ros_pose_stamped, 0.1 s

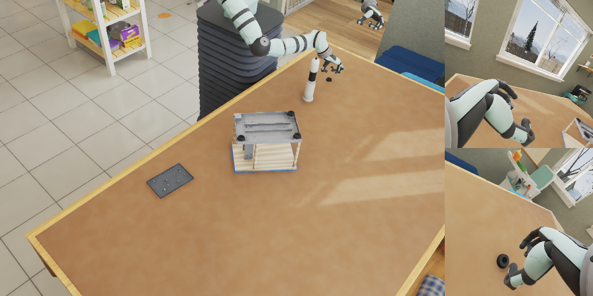R 496 45 801, 0 0 -100, 86 51 0, 21, tips 13 16 90, 14 62 91, 5 36 60. L 599 41 1079, 0 -94 -34, -100 0 0, 29, tips 13 -11 91, 13 -67 91, 5 -37 62. Base. Camera 1086 -1479 1892, -44 54 -72, 77 64 1
right_pose: {position: {x: 0.4956, y: 0.0448, z: 0.8005}, orientation: {x: -0.497, y: -0.868, z: 0.002, w: 0.001}}
right_gripper: {position: 0.0209}
right_thumb: {thumb_x: 0.0133, thumb_y: 0.0156, thumb_z: 0.0902}
right_index: {index_x: 0.0137, index_y: 0.0617, index_z: 0.0908}
right_middle: {middle_x: 0.0051, middle_y: 0.0364, middle_z: 0.0604}
left_pose: {position: {x: 0.5993, y: 0.0408, z: 1.0785}, orientation: {x: 0.578, y: -0.578, z: 0.406, w: 0.408}}
left_gripper: {position: 0.0286}
left_thumb: {thumb_x: 0.0128, thumb_y: -0.0108, thumb_z: 0.0908}
left_index: {index_x: 0.0133, index_y: -0.0674, index_z: 0.0914}
left_middle: {middle_x: 0.0053, middle_y: -0.0365, middle_z: 0.0622}
base: {forward: 0.0000, left: 0.0000, turn_left: 0.000}

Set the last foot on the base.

right_pose: {position: {x: 0.4945, y: 0.0463, z: 0.7787}, orientation: {x: -0.497, y: -0.868, z: 0.002, w: 0.001}}
right_gripper: {position: 0.0216}
right_thumb: {thumb_x: 0.0133, thumb_y: 0.0147, thumb_z: 0.0906}
right_index: {index_x: 0.0136, index_y: 0.0640, index_z: 0.0910}
right_middle: {middle_x: 0.0051, middle_y: 0.0364, middle_z: 0.0615}
left_gripper: {position: 0.0283}
left_thumb: {thumb_x: 0.0127, thumb_y: -0.0111, thumb_z: 0.0906}
left_index: {index_x: 0.0133, index_y: -0.0675, index_z: 0.0914}
left_middle: {middle_x: 0.0053, middle_y: -0.0365, middle_z: 0.0623}
base: {forward: 0.0000, left: 0.0001, turn_left: 0.000}
